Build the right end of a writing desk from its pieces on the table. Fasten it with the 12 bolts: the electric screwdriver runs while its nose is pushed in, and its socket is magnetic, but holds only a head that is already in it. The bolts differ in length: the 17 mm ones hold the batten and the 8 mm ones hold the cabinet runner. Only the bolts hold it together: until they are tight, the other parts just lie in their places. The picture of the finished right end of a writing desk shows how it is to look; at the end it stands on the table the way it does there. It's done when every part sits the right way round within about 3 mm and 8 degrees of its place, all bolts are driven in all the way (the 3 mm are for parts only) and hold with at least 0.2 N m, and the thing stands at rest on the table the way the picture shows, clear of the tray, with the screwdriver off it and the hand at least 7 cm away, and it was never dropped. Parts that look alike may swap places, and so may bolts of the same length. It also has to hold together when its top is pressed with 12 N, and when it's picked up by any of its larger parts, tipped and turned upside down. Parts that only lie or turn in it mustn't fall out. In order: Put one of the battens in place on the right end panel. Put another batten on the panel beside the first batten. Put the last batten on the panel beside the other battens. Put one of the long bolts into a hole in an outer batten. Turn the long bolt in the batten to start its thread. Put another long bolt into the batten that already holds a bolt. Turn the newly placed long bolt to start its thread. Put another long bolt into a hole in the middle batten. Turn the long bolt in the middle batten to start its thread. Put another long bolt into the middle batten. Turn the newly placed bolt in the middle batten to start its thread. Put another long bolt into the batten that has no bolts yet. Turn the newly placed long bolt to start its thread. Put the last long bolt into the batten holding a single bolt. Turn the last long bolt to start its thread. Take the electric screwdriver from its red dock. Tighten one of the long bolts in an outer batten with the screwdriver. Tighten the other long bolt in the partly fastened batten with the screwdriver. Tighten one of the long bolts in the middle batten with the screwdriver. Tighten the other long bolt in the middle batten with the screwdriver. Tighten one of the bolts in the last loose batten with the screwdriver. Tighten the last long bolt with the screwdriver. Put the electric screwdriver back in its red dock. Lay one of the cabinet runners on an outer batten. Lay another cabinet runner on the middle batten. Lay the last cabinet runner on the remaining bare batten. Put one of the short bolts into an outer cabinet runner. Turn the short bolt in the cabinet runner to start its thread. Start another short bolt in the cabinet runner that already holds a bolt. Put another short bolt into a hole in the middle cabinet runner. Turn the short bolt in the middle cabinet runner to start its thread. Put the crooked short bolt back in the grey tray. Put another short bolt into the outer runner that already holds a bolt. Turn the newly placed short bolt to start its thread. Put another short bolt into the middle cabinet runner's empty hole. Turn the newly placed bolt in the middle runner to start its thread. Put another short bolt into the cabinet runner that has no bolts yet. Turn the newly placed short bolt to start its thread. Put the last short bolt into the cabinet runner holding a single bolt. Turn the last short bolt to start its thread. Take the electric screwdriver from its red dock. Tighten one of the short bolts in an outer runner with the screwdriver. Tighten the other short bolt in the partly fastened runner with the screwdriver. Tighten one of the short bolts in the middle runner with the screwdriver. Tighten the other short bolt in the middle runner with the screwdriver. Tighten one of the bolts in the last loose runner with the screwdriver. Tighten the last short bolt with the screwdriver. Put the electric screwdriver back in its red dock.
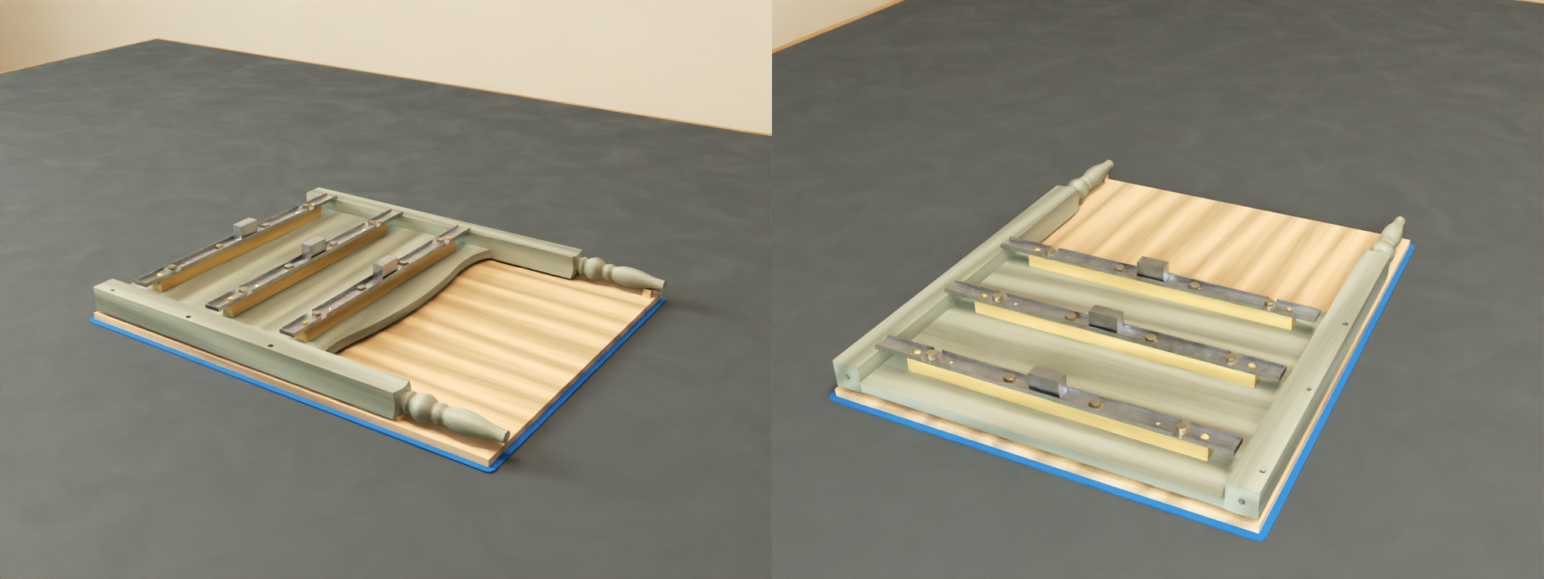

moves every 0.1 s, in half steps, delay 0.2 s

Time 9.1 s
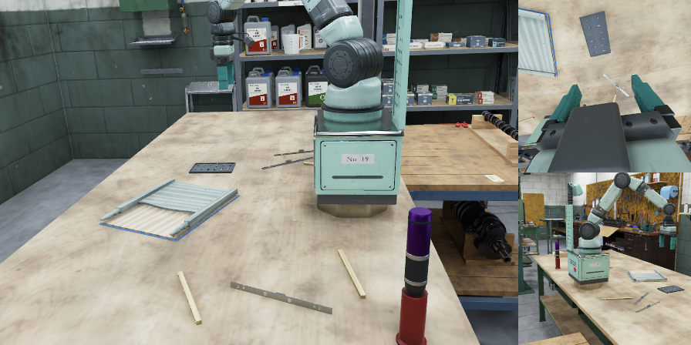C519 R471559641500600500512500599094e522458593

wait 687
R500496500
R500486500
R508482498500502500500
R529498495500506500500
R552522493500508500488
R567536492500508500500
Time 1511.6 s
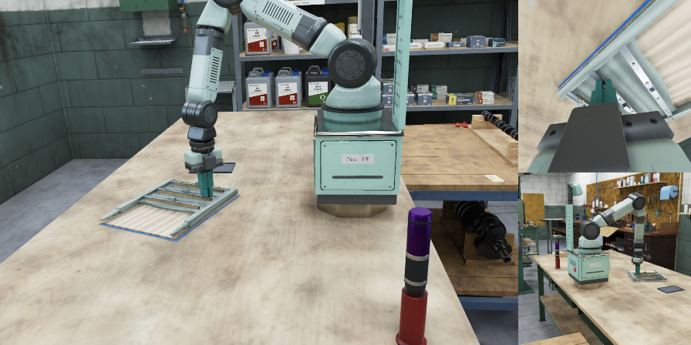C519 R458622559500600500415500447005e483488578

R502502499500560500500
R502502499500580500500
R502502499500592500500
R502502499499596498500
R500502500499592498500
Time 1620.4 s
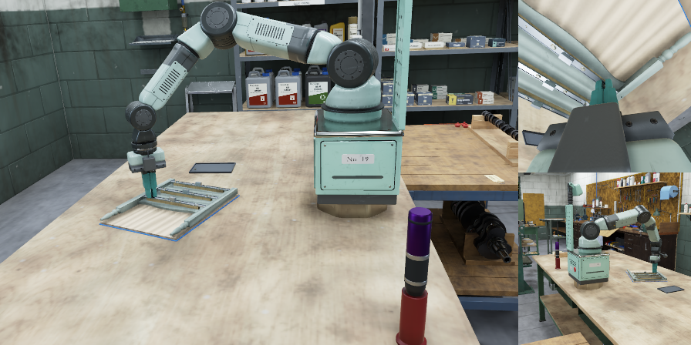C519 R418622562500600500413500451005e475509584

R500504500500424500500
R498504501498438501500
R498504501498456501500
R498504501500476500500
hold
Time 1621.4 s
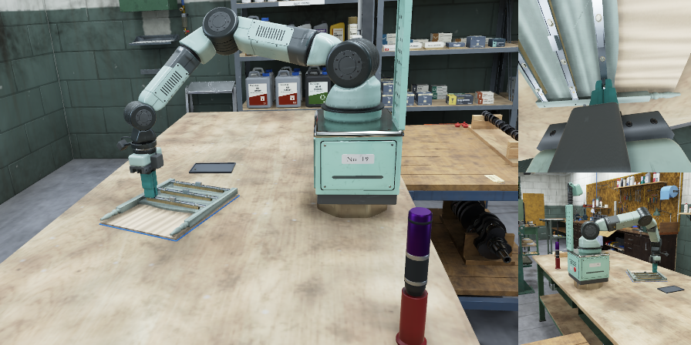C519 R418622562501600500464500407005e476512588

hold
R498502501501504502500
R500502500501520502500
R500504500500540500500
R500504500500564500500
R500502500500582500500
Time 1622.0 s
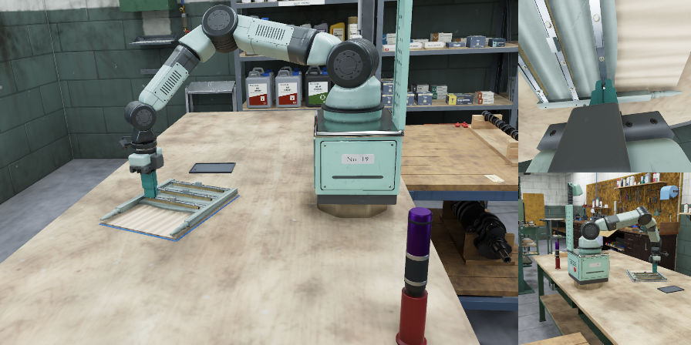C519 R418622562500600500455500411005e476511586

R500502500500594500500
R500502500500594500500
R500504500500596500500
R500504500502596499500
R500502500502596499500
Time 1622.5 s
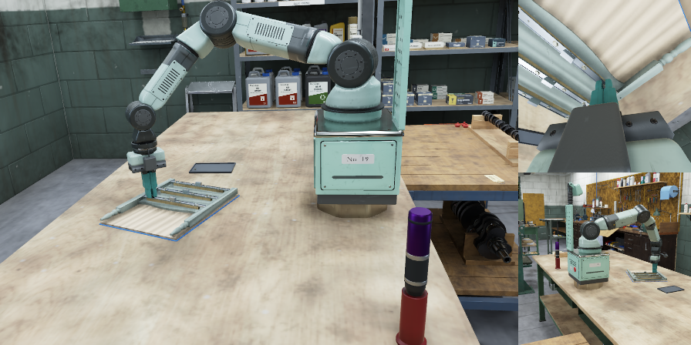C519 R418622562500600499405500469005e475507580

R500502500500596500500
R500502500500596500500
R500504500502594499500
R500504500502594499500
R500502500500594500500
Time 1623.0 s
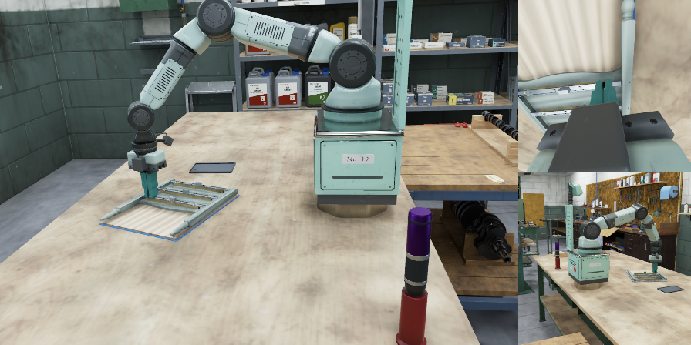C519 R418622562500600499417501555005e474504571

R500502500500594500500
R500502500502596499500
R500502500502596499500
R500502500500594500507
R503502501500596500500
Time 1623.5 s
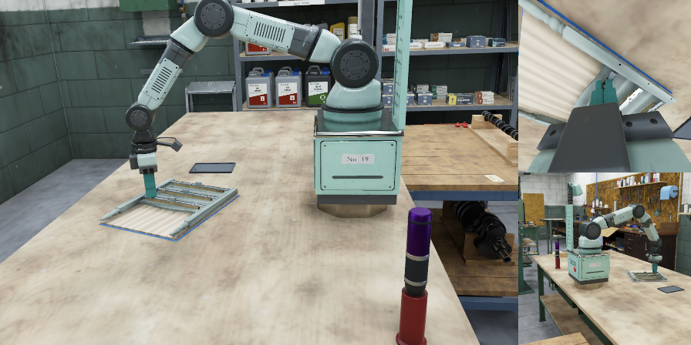C519 R418622562500600500490500599006e473503562

R503504501500594500500
R502504499500596500500
R502504499500594500500
R502502499500594500500
R502502499499594498500
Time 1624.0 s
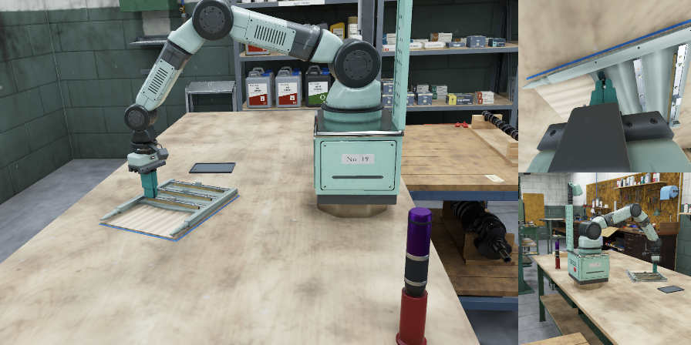C519 R418622562499600500577500564005e473503554

R499502498499592498500
R499502498500594500500
R499502498500596500500
R499504498500596500500
R499502498500596500500
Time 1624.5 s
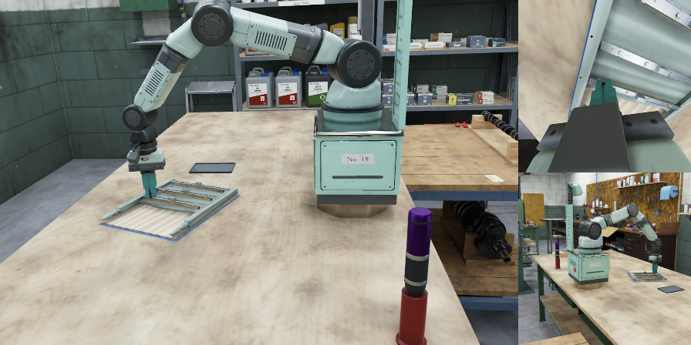C519 R418622562500600500598500481005e473505545

R499502498500594500500
R499502498500592500500
R497502499501594502500
R497502499501594502500
R497502499500592500500
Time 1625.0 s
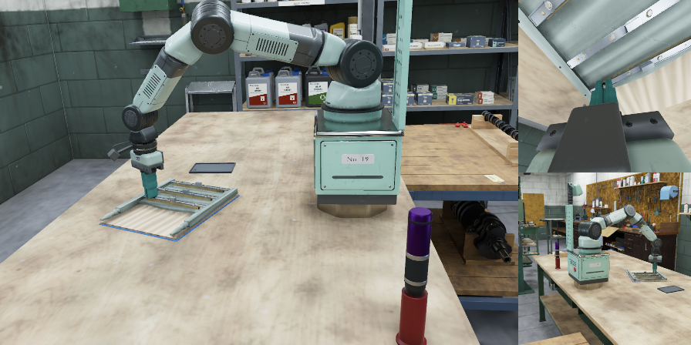C519 R418622562501600500555499416005e474509538

R498502501500590500500
R498502501501572502500
R498502501501552502500
R498500501500530500500
hold
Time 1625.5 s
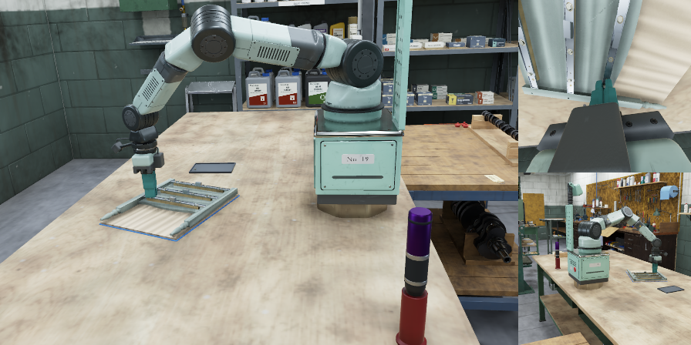C519 R418622562500600500480500402005e474512532

hold
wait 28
R498500501501498502504
hold
hold
R498498501
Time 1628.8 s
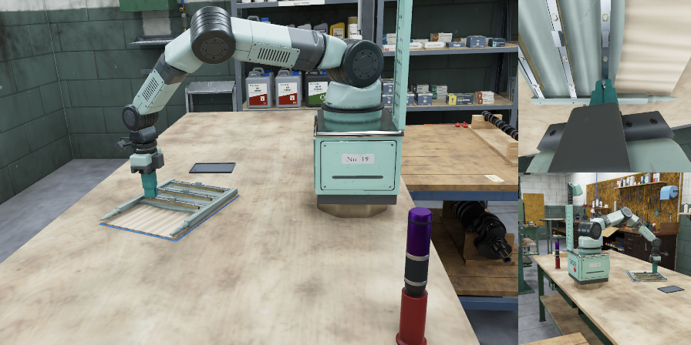C519 R418622562500600500472500404005e474512532

R498498501500500500500
R498496501
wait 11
R500496500501500502514
R500496500501500502509
hold
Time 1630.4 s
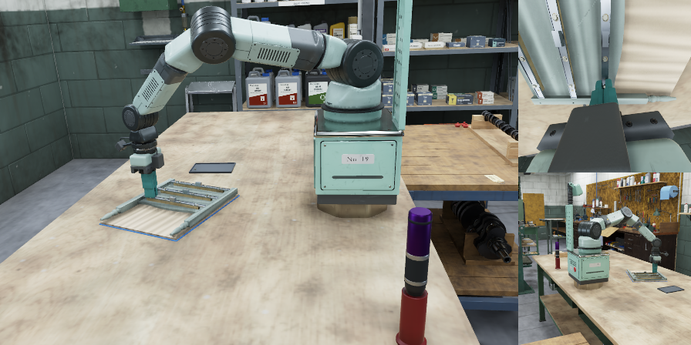C519 R418622562501600500472500404005e474512532

hold
hold
hold
hold
hold
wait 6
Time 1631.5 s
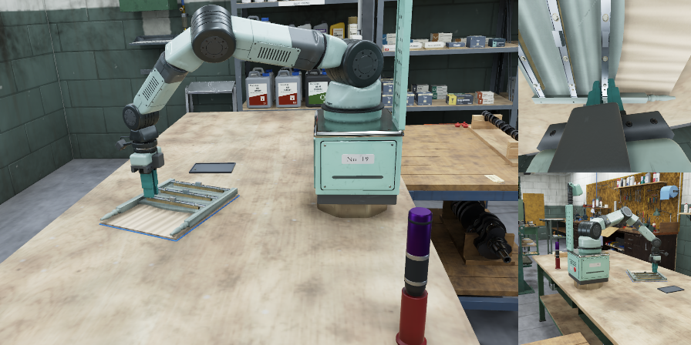C519 R418621562500600500472500404014e474511532

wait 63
R500496500
R500486500
R499476503501496497500
R501466511500482496500
R505460524498468492500
R514460547499456489500
R519466566500448487497
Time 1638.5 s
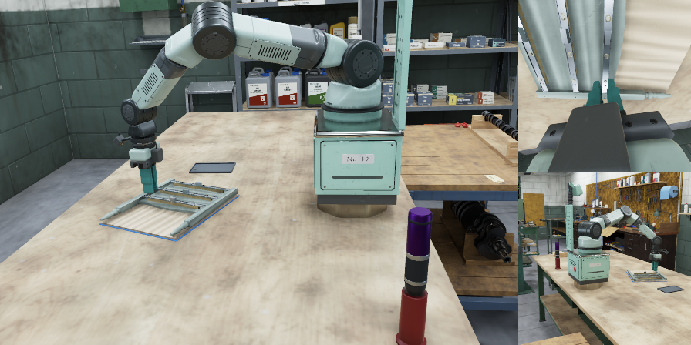C519 R419614564503600500485500401014e475507534

R524472586499442485507
R528478593502440486506
R529484597505440487500
R532490602506440486507
R529496606506440486500
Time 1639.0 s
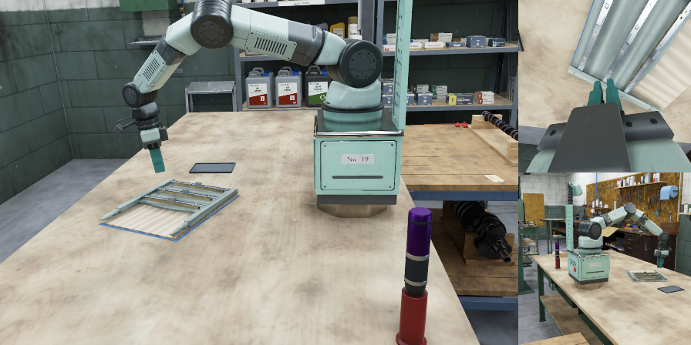C519 R425607587514599506537500407009e474504547

R526498603509442487500
R529504606512440488500
R529508601511440490500
R528510598512442492500
R524512591513446494500
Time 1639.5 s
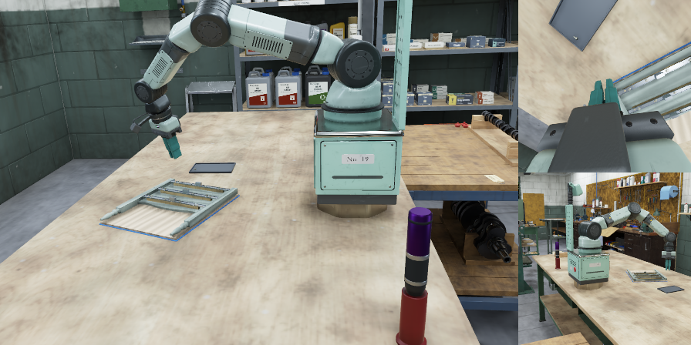C519 R432607612518596522577500437008e473504558

R522514576512450497500
R519514566512456497500
R516516550510464497500
R512520539508470498500
R509518527506476499500
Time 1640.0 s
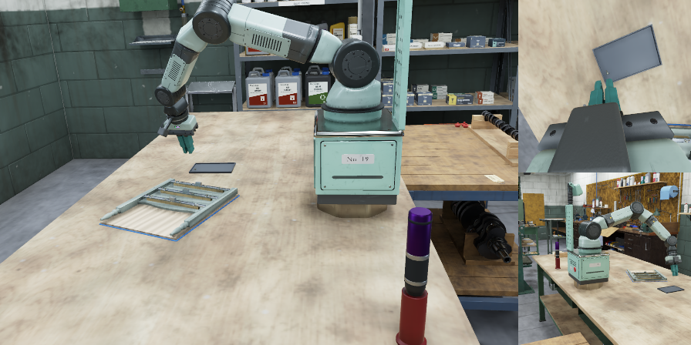C519 R438611635508592539598500481008e474503566

R506516517504480500500
R504514509503486501500
R503512505503490501500
R502508504502494499500
R501506502502496499500
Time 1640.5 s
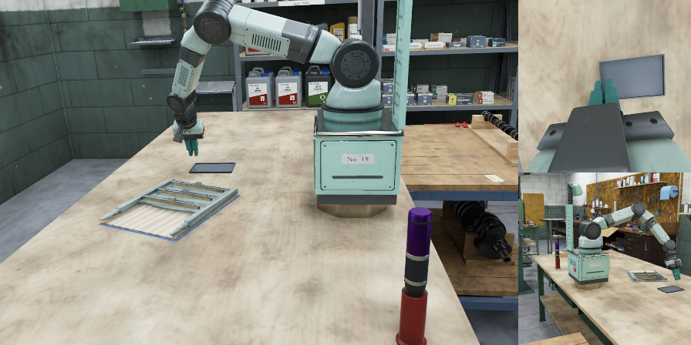C519 R439615640501590543600500497008e474504569

R500504500
R500502500500498500500
R500500500
hold
hold
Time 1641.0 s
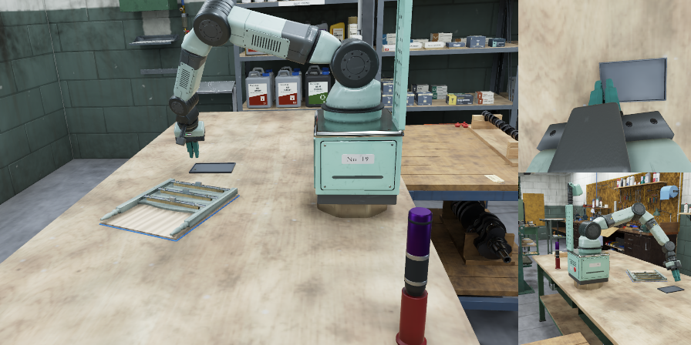C519 R439617640500590544600500501008e473505569

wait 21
R500504500503500501500
R501512497504500500500
R502520495506500499500
R501520497511500499500
R499518498513500500500
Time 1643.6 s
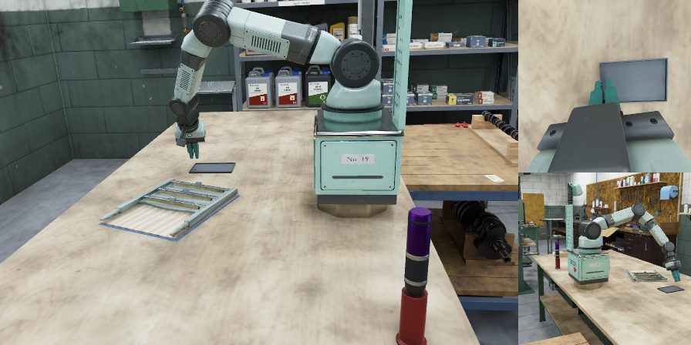C519 R440619639500588547600500500008e472507567

R500514500511500499500
R500512500506500499500
R500512500
R500512500
R502510499
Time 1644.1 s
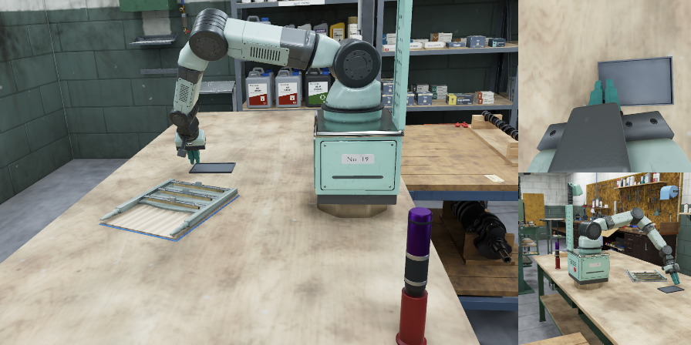C519 R440623639500585553600499500008e470514560

R502506499
hold
hold
hold
hold
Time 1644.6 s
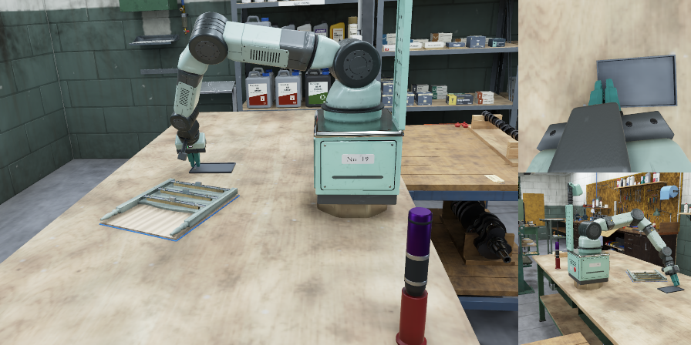C519 R440624639500585553600500500008e470515561

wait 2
R500502500
R502504499
R502504499
R502504499
R500504500
R500506500
R500506500
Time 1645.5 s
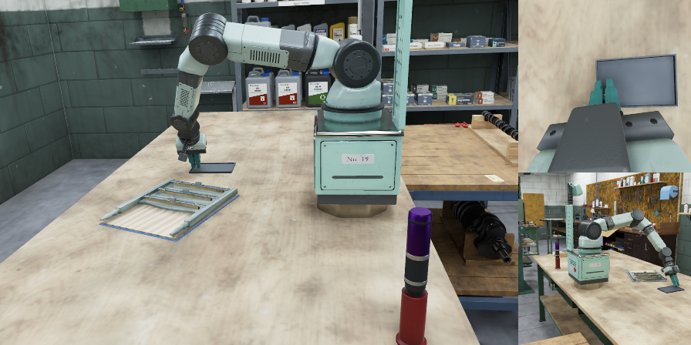C519 R440625639500585553600499500008e470516561

R500506500
R500506500
hold
R497504499
R497504499
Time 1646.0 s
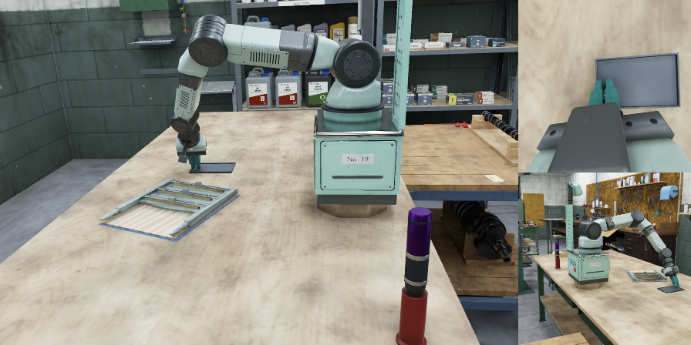C519 R440627639500585553600500500008e469517561

R500500500
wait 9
R499500503
hold
R499500503
hold
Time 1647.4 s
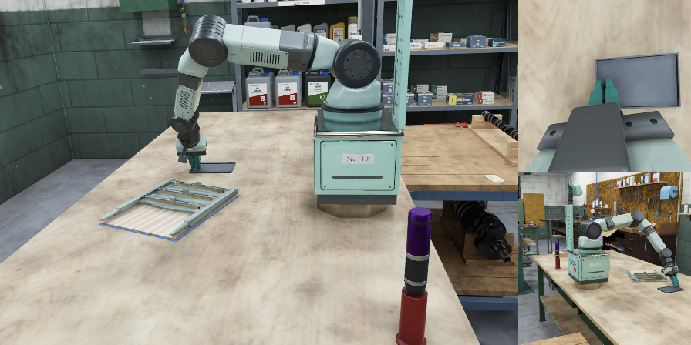C519 R440627639500585553600499500008e469517561

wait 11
R498500501501500502497
hold
hold
R501500502500500500497
hold
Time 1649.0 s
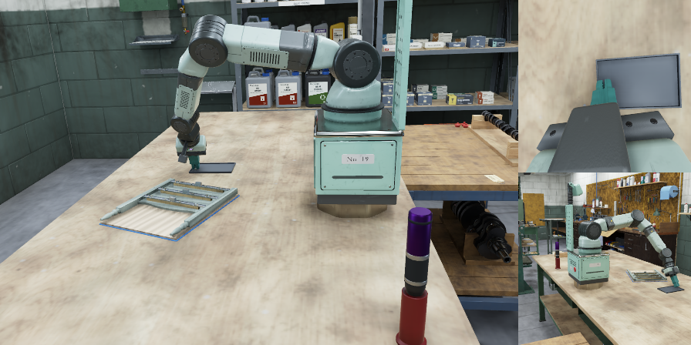C519 R440627639500585553600500501002e469517561

hold
R499502498500500500504
hold
R502500499
hold
R500500500
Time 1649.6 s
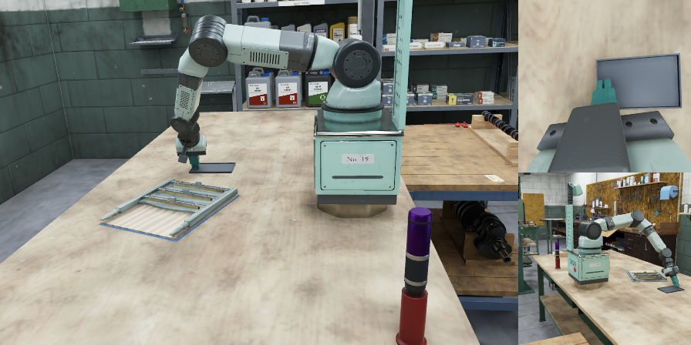C519 R440627639500585553600500501002e469517561

hold
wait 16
R500492500
R500484500
R501478502500488500500
R501478506500476500500
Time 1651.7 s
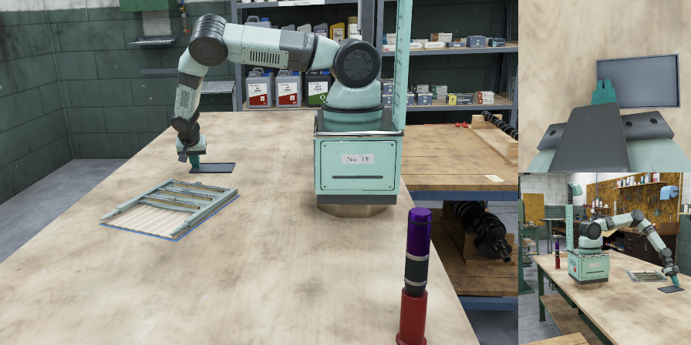C519 R440625639500585553600500501002e470516561

R502486508500472500500
R504496507500472500500
R504502507500476500500
R503506505500480500500
R502508504500486500500
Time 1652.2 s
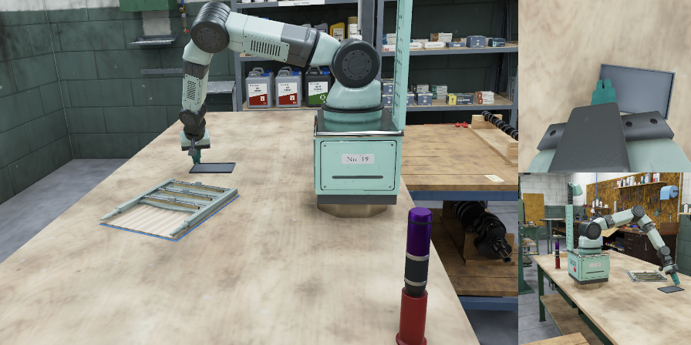C519 R441622641488585552597500524002e472508567

R499508503501490502500
R499508503500492500500
R501510502500494500500
R500508500500496500500
R500506500500496500500
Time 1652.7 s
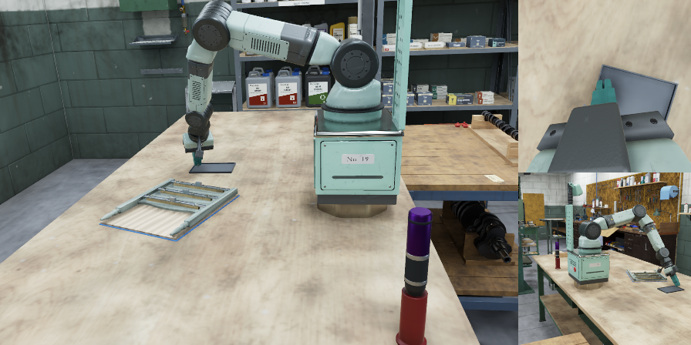C519 R441625642482584551594500533002e472508570

hold
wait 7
R500502500
hold
R500504500
R500504500
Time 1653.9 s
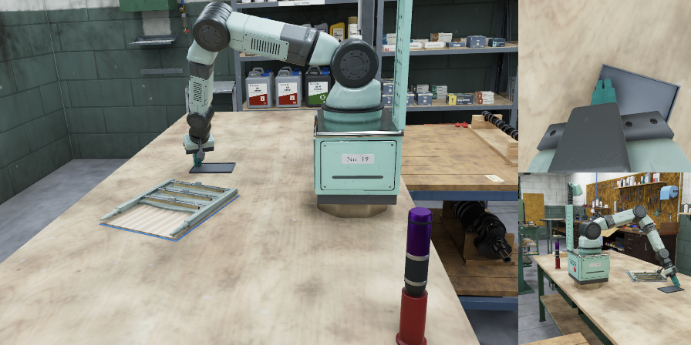C519 R441626642481584550594500535002e472509571

R502504499
R500504500
R500504500
R500504500
R500500500
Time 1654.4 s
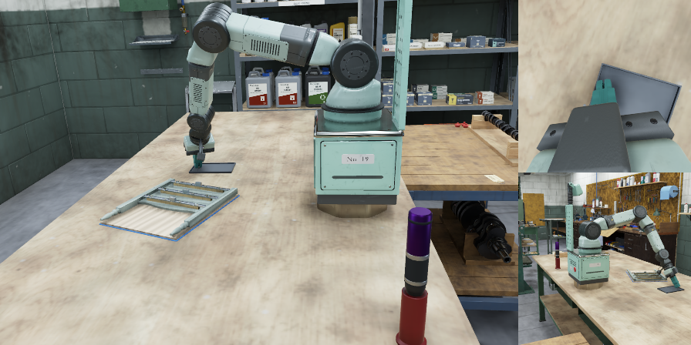C519 R441627642481584550594500535002e472510571

hold
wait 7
R500500500500500500515
R500500500500500500507
hold
hold
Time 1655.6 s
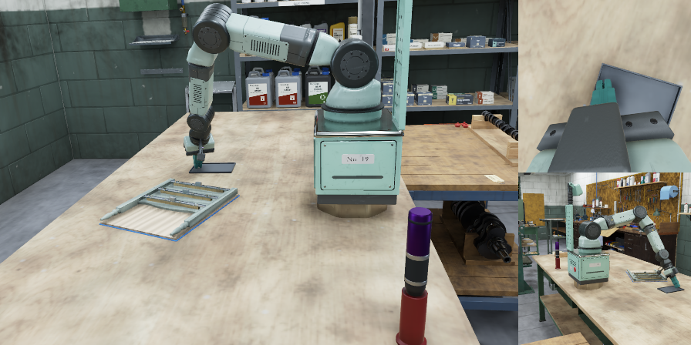C519 R441627642481584550594500535003e472510571

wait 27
R500494500
R500484500
R500472500
R502460499497500499500
R501454497495500498500
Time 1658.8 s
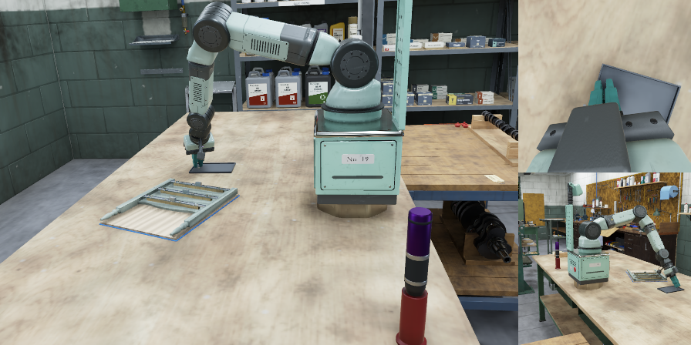C519 R441624642481584550594500535008e473507571

R501456497495500498503
R502470495492500497500
R501486493488502495500
R499500494489502496500
R499508494493500499500
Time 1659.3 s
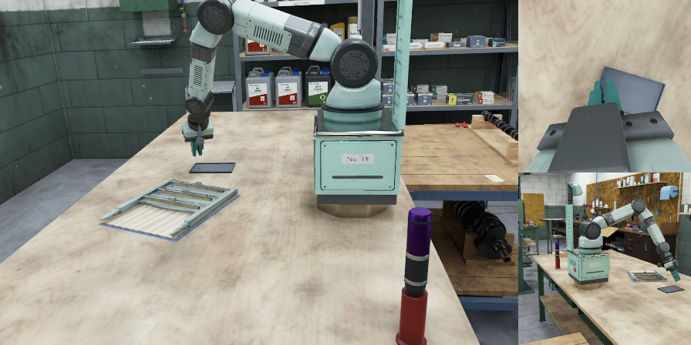C519 R441614641483587546594500535011e478497575

R501512497
R499512498497500499500
R500508500
hold
hold
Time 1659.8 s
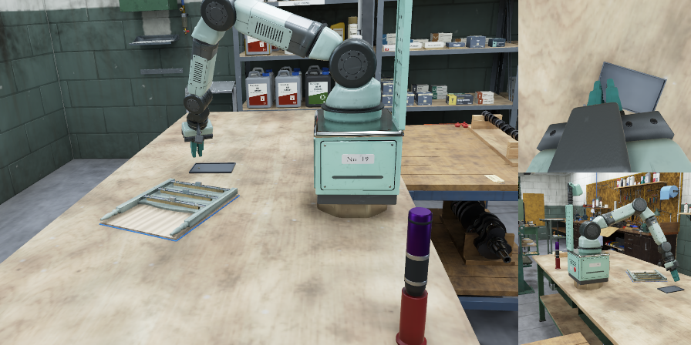C519 R441617640485590541594500534011e478497578

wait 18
R500500500500500500503
R503504496503500501500
R505510491505500502500
R504512489511500504500
R502512490518500505497
R503512492523500507500
